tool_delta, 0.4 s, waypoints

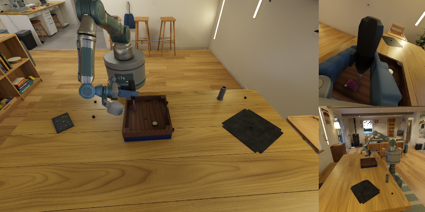R -122 501 667, 91 28 32, 32 3 -95, 31. Base. Camera 1467, 1 67 75, 100 -2 0

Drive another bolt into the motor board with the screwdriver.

R500500502500500500469
